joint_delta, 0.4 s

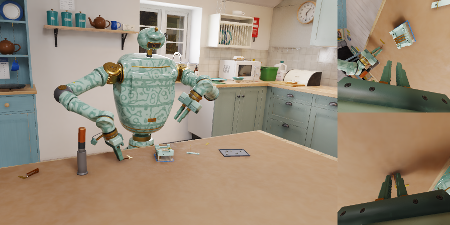R joints 56 67 -69 104 109 -75 133, 430 -307 20, -1 34 -94, -99 -14 -4, 13. L joints 81 9 -58 71 125 -108 32, 534 -47 218, -19 -55 -82, 81 39 -45, 13. Torso joints 276. Base. Camera 1618 -724 549, -84 49 -23, 49 87 4

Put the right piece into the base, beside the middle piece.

R497499499500494505500500
